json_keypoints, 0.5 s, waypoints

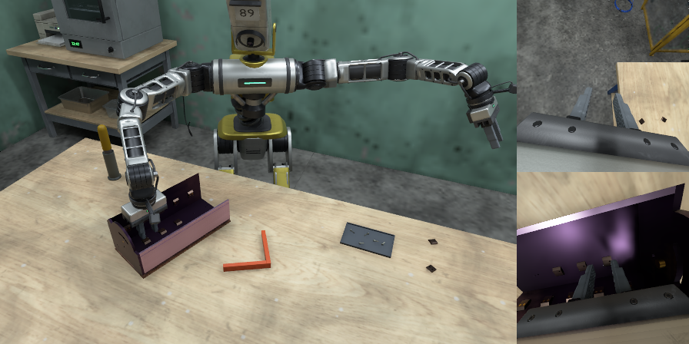R 556 -334 61, -10 -8 -99, 66 -75 -1, 30. L 451 694 263, 37 44 -82, 76 -65 0, 39. Base. Camera 1364 -76 824, -82 6 -58, 7 100 1
{"right": {"points": [568.4, -324.8, 180.3, 539.5, -315.4, 61.6, 572.4, -352.5, 61.0]}, "left": {"points": [406.6, 641.3, 360.8, 473.7, 674.5, 262.5, 428.9, 712.9, 262.6]}, "base": [0.0, 0.0, 0.000]}

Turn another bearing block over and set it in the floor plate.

{"right": {"points": [490.0, -245.7, 281.3, 475.2, -172.3, 184.0, 500.0, -213.0, 163.4]}, "left": {"points": [406.4, 641.6, 359.5, 473.3, 674.8, 261.1, 428.5, 713.2, 261.2]}, "base": [-0.2, 0.0, 0.000]}
